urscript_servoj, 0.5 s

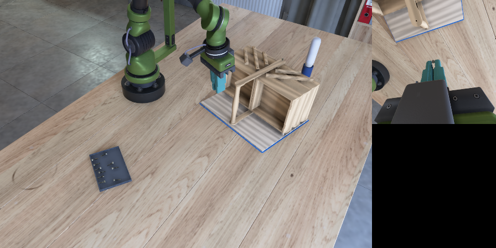R joints 4 7 -13 104 -12 81 -110, 365 -67 977, 5 14 -99, 92 -39 -1, 6. Camera 708 -728 1533, -41 59 -69, 82 57 1
servoj([0.0687, 0.1299, -0.2203, 1.8174, -0.2103, 1.4081, -1.9278])
rq_move(238)

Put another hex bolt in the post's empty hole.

servoj([0.0492, 0.0983, -0.1588, 1.8838, 0.0965, 1.3476, -1.9697])
rq_move(254)
